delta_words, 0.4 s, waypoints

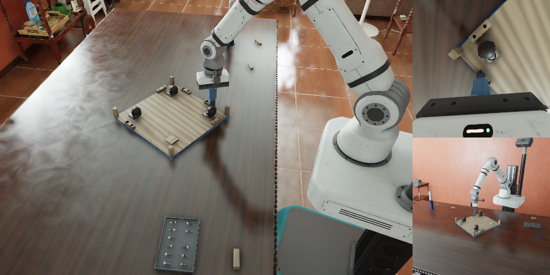R 25 739 995, 0 100 0, -98 0 -21, 0. Base. Camera 776, 0 68 73, 100 0 0

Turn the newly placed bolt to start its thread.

R down 2 ccw 27 open 1
